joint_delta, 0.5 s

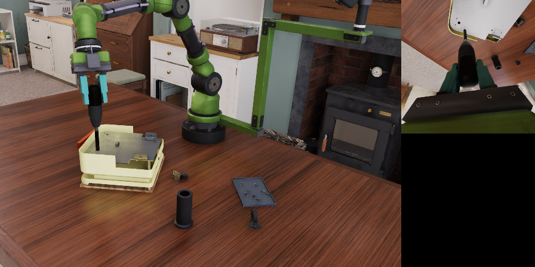R joints 7 25 4 73 -8 90 -102, 498 31 1025, 14 32 -94, -92 39 -1, 37. Camera 1057 870 1362, -70 -59 -40, -66 75 5

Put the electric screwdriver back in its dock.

R456488512485482516543490
